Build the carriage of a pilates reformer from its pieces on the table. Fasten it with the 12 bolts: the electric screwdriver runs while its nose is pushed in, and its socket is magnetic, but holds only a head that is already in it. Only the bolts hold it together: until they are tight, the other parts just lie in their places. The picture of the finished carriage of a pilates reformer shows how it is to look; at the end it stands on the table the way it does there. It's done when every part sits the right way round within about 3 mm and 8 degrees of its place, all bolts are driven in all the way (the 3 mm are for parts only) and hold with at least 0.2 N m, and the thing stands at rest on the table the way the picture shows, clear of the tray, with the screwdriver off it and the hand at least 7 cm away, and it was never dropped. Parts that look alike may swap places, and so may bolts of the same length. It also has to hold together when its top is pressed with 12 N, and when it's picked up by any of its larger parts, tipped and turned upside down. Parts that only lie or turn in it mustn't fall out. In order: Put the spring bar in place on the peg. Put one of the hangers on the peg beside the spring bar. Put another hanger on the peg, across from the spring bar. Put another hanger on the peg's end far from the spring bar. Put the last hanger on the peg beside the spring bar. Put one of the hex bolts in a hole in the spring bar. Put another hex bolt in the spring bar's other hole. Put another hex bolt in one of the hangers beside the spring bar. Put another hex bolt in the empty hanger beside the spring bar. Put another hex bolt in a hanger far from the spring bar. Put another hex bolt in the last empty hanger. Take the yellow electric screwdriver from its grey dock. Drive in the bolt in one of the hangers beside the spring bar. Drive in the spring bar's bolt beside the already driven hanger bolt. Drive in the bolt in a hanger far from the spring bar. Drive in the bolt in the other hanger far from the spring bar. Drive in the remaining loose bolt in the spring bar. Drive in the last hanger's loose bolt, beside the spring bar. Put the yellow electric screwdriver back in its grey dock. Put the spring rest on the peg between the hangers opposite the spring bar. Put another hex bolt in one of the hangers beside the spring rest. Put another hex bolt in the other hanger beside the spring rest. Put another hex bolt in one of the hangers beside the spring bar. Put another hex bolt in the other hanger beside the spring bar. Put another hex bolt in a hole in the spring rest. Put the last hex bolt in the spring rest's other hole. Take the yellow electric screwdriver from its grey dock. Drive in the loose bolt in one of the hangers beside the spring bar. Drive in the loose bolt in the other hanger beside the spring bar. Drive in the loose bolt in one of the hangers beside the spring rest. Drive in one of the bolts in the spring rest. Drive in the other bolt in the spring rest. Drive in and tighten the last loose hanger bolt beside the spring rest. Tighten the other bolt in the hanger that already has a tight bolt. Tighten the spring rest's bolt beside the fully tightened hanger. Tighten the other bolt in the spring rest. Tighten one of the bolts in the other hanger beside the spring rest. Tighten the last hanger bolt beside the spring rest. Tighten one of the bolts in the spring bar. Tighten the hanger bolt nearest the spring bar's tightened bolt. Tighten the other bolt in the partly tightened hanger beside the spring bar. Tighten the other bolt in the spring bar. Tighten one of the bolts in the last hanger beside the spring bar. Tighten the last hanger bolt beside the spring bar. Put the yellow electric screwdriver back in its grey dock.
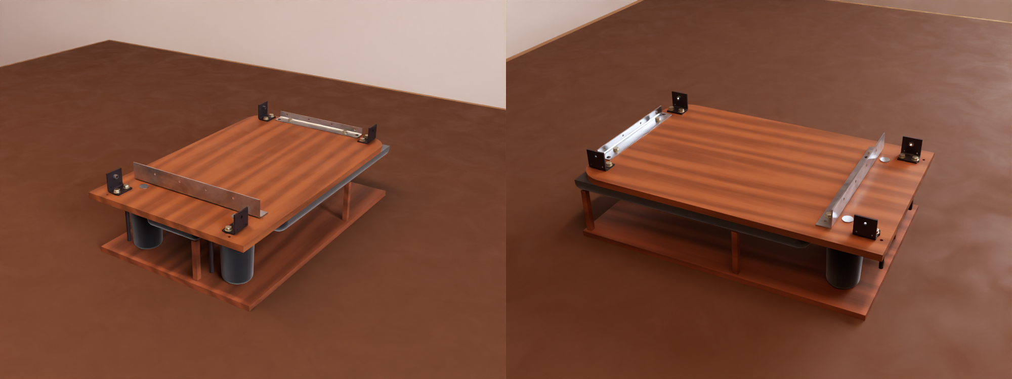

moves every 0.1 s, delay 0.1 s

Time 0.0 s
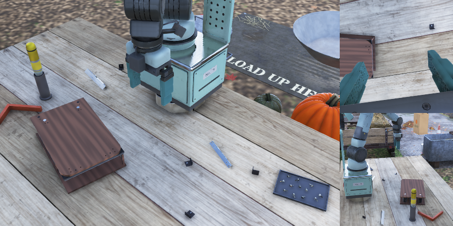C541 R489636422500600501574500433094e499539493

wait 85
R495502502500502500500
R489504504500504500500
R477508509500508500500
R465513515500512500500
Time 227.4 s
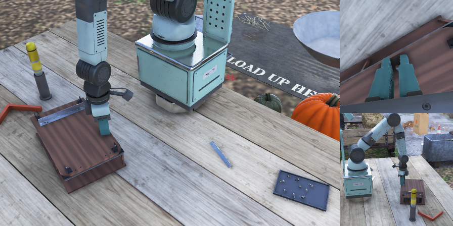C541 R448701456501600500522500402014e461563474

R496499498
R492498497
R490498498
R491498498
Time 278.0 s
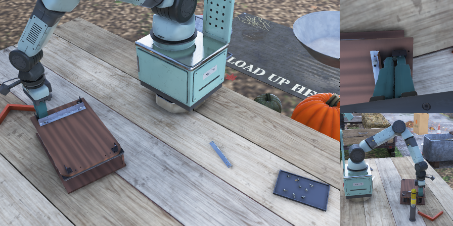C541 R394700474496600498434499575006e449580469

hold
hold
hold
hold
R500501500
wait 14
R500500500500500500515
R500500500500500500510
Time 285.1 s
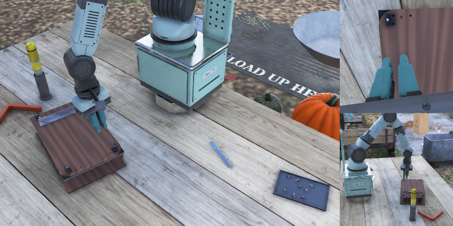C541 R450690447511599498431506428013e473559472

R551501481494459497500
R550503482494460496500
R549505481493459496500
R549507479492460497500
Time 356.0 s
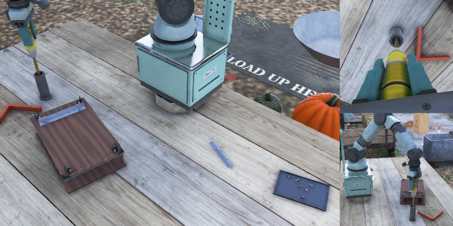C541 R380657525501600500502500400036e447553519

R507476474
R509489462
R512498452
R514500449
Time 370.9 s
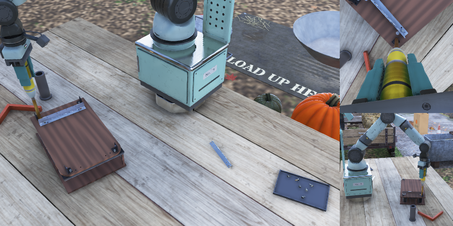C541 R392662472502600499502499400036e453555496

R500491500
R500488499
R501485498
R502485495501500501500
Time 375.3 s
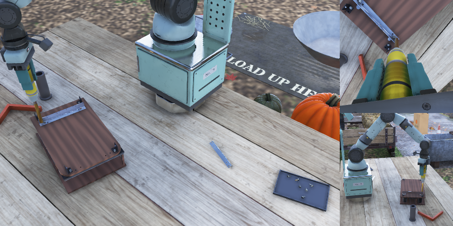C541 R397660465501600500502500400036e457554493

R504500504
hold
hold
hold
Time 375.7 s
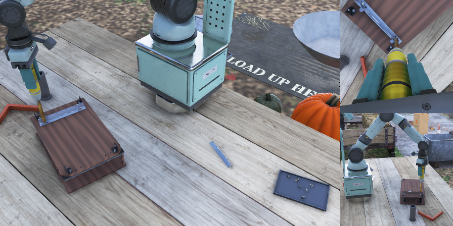C541 R399661467501600500502500400036e458552494

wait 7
R500500500
R500502500
hold
hold
R500500500
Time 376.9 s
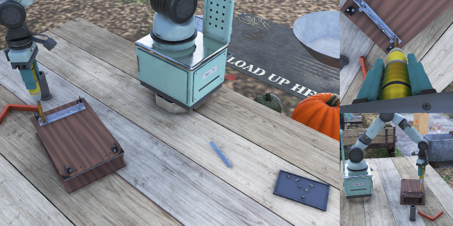C541 R398661466501600499502499400036e458553494

hold
R499502499
R499504499501500500500
R500505499
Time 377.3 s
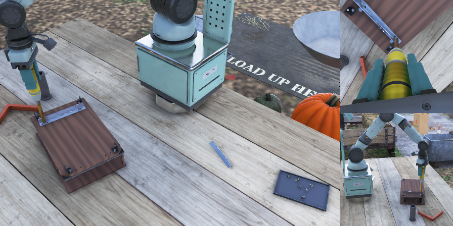C541 R398661466501600499502499400036e458553494

R500505499501500500500
R500505500
R500504500
hold
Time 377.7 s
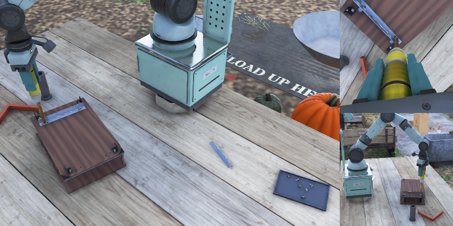C541 R398662466501600501502501400035e457554493

R501503500
hold
R501504501
R500504501
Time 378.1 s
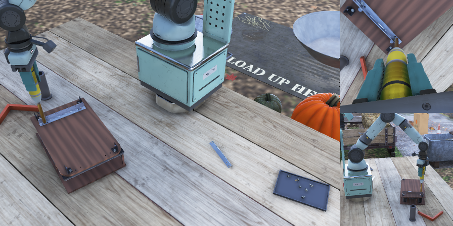C541 R398662466501600501502501400035e457554493

hold
R500503500
R500503499
hold
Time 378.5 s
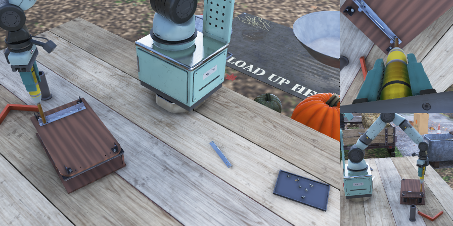C541 R398663466501600500502500400035e457554493

R500503500
hold
hold
R501502500
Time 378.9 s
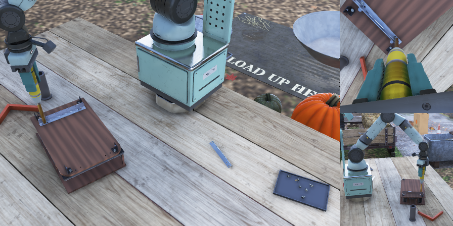C541 R398663466501600501502501400035e457554493

R501501500
R500499500
R500499500
hold
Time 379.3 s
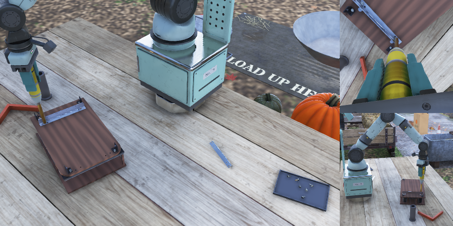C541 R398662466501600501502501400035e457554493

hold
R500500500
hold
hold
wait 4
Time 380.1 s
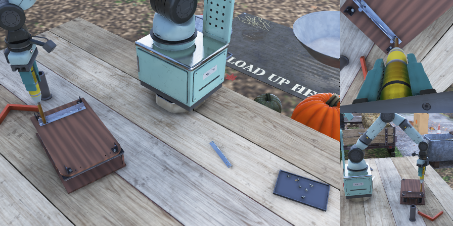C541 R398662466501600501502501400035e457554493

R500498500
R500496500
R500493500
R501490499
R505490493
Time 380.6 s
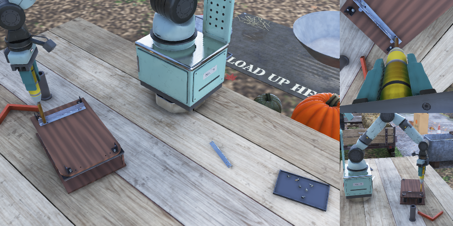C541 R398661466501600501502501400035e457553493

R510490484
R516492475
R521494468499500500500
R525495463
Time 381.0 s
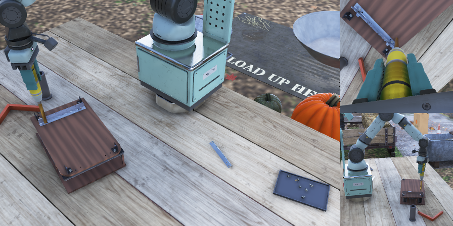C541 R402658460501600501502501400035e461552492

R525496462
R525497462
R525498463
R525499463
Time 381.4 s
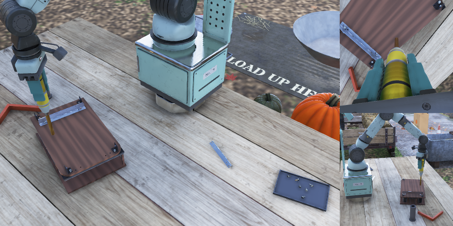C541 R412657445501600500502500400035e466552486

R525500462
R525502464
R525502463
R522503467
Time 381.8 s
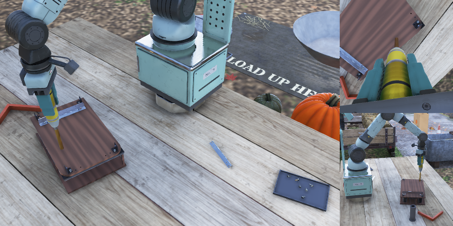C541 R423657430501600500502500400035e471554479

R518505471
R512506481
R506505491
R501503498
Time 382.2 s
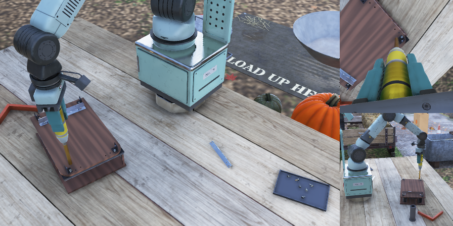C541 R430659418501600500502500400035e474557473

hold
hold
hold
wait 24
R499499497
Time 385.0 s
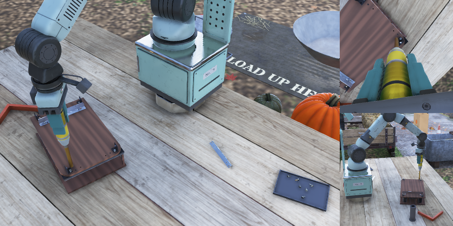C541 R431660418501600500502500400035e473558472

R499499495
R499499494499500500500
R499500495
R499500496
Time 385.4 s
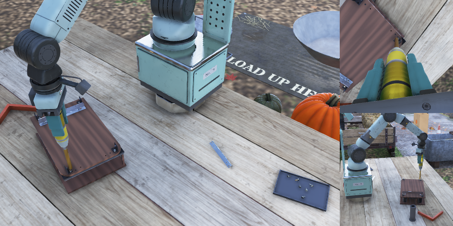C541 R430660416501600499502499400035e473559472

hold
hold
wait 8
R500499499501500500500
hold
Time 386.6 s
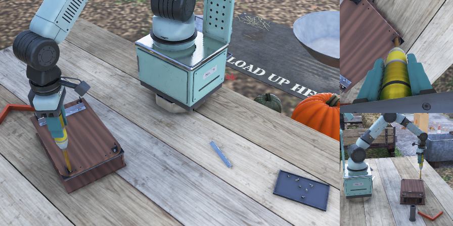C541 R430661415501600499502499400035e473559471

hold
hold
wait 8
R500500500
R500501500
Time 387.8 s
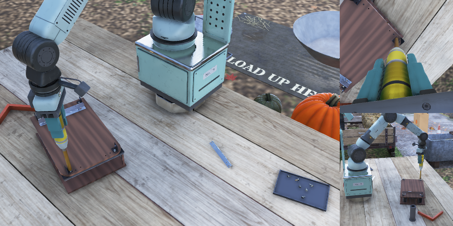C541 R430661415501600500502500400035e473560471

R500502500
hold
R500501500
R500502501499500500500
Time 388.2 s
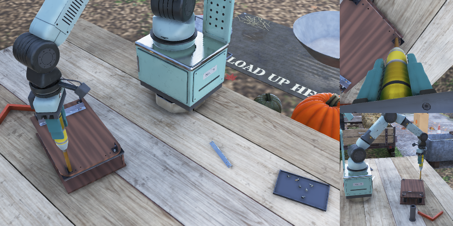C541 R430661415501600500502500400035e473560470

R500503501
R500504501
R500504500
R500504500
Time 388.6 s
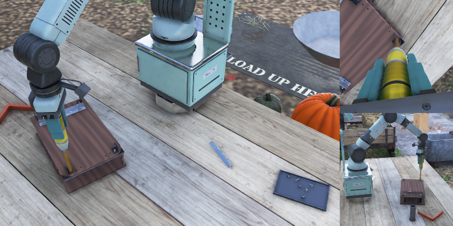C541 R430662415501600499502499400035e472560471

R500504500
hold
hold
hold
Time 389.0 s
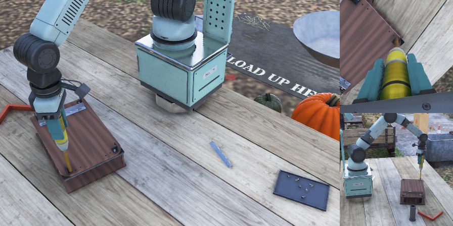C541 R430662415501600499502499400035e472560471

R500504500
hold
hold
hold
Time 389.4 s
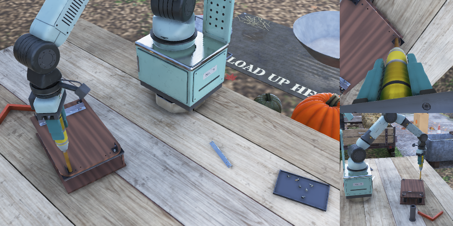C541 R430662415501600499502499400035e472560470

hold
hold
hold
R500501500
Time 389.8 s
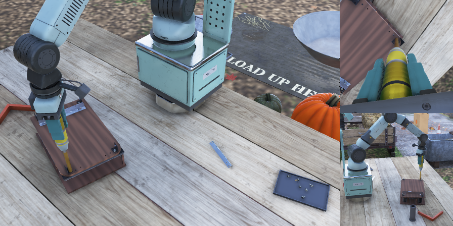C541 R430663415501600499502499400035e472560470

R500500500
R500499500
hold
R500500500
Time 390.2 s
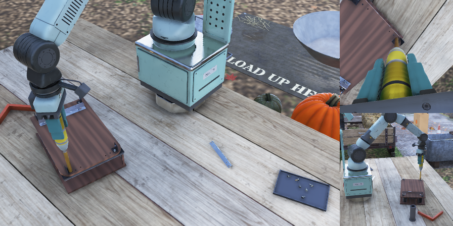C541 R430662415501600499502499400035e472560471

hold
hold
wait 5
R500498500
R500496500
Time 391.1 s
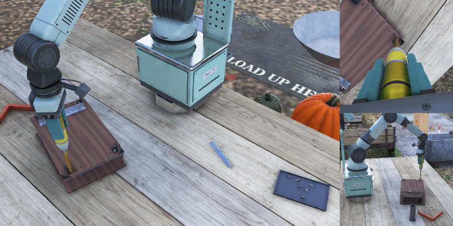C541 R430662415501600499502499400035e472560471

R500493500
R501490500501500500500
R507490503
R516491508
